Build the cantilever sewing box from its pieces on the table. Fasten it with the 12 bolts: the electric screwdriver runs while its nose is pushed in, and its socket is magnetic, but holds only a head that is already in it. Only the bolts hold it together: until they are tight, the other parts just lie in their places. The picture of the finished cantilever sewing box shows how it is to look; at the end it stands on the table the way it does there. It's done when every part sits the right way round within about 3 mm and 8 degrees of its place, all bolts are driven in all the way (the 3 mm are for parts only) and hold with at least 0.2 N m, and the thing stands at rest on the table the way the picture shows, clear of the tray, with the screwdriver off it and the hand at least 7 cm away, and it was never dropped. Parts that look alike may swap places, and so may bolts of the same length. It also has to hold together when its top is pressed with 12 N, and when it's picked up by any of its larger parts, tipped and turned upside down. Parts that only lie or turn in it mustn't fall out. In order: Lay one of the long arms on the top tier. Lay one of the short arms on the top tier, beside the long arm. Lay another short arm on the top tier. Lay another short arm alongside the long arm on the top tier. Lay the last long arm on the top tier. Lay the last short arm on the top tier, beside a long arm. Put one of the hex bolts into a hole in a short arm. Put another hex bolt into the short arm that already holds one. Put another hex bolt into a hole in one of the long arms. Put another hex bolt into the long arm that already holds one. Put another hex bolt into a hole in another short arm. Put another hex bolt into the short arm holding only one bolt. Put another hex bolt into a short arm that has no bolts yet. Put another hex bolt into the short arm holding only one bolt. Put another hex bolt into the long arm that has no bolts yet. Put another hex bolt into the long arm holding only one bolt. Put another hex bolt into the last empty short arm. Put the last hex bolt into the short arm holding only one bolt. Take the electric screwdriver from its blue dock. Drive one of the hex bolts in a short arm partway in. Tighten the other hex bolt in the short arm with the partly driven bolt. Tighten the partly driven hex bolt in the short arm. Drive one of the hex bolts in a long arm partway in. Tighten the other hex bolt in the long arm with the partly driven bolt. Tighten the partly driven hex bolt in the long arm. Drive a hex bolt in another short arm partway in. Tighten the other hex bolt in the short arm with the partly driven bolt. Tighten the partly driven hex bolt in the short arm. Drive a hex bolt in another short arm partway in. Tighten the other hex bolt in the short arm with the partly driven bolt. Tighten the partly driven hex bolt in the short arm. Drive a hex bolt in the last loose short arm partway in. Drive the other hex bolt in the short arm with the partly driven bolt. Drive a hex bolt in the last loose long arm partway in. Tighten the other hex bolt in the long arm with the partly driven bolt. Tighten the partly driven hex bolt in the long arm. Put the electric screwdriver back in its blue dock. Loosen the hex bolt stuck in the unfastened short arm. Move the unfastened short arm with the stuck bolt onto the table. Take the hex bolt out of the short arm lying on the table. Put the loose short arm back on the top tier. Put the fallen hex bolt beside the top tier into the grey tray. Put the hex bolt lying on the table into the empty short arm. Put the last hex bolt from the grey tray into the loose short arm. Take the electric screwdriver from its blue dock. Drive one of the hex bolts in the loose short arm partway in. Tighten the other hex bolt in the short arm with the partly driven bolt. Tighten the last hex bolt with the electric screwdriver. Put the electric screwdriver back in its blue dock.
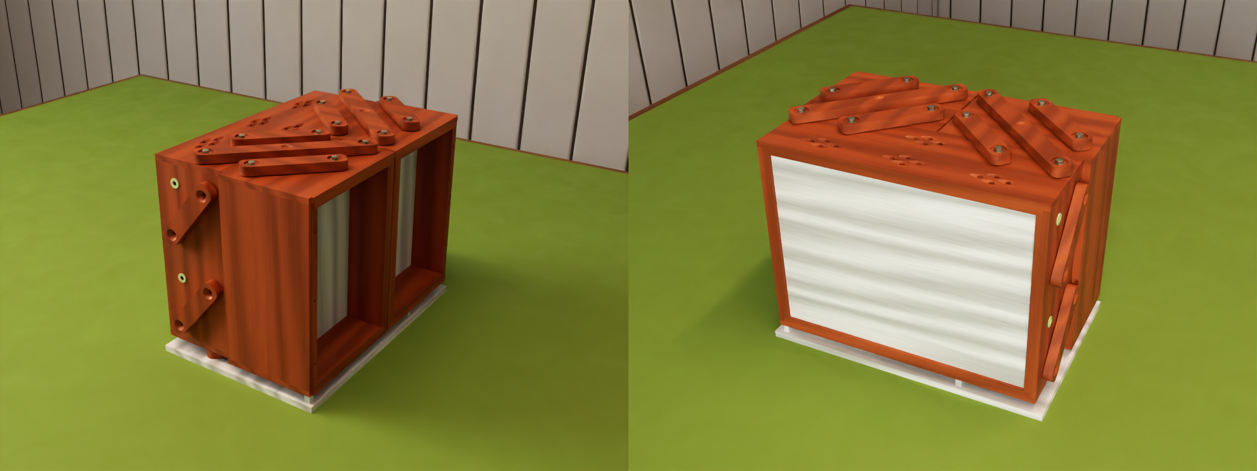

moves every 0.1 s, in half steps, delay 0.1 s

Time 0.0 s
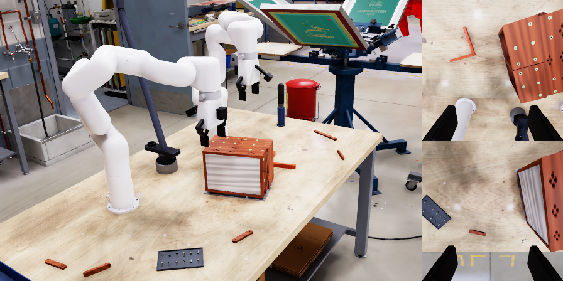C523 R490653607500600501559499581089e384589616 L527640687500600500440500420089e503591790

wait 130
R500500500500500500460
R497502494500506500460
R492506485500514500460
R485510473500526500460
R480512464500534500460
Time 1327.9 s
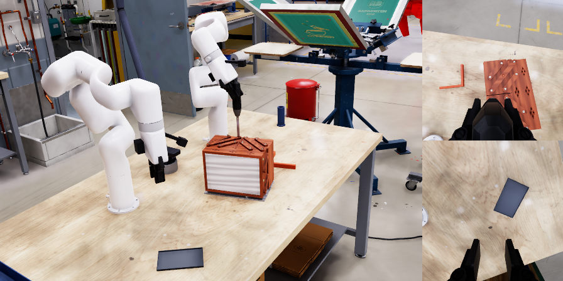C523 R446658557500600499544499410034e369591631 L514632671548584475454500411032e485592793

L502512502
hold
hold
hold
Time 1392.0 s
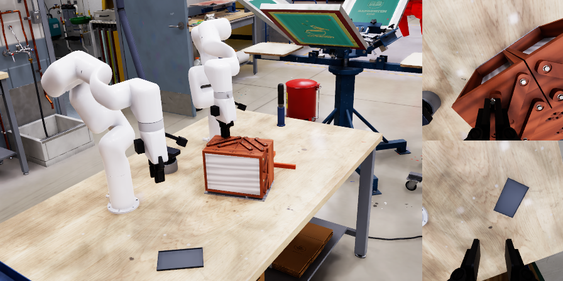C523 R446658557500600499544499410034e369591631 L501673673500600501557501418006e485588776

hold
hold
hold
hold
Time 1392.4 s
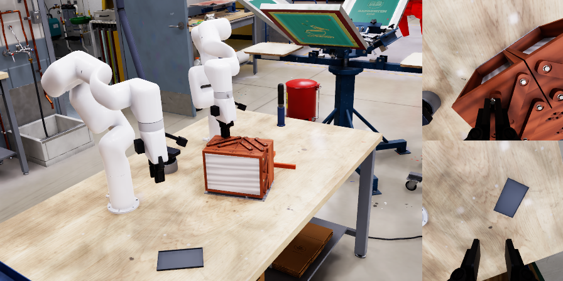C523 R446658557500600499544499410034e369591631 L501673673500600501557501418006e485588776

hold
hold
hold
hold
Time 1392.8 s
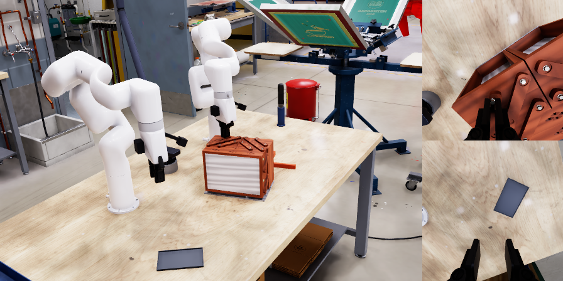C523 R446658557500600499544499410034e369591631 L501673673500600501557501418006e485588776

hold
hold
hold
hold
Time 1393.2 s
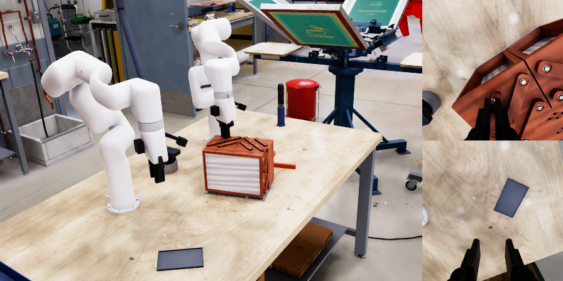C523 R446658557500600499544499410034e369591631 L501673673500600501557501418006e485588776

hold
hold
hold
hold
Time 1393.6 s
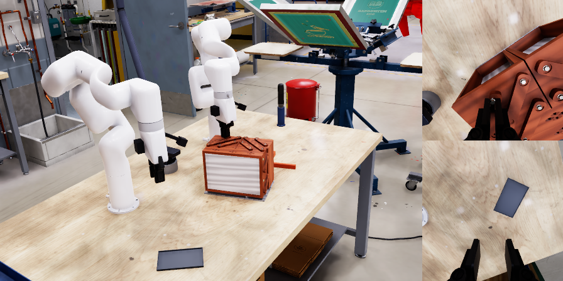C523 R446658557500600499544499410034e369591631 L501673673500600501557501418006e485588776

hold
hold
hold
hold
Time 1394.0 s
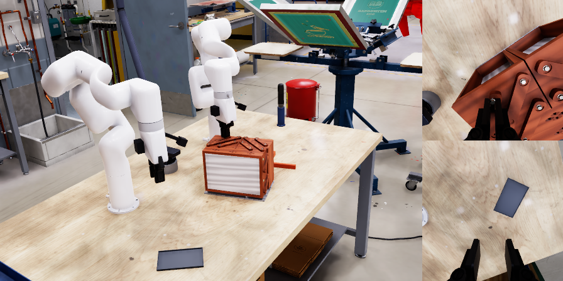C523 R446658557500600499544499410034e369591631 L501673673500600501557501418006e485588776

hold
hold
hold
hold
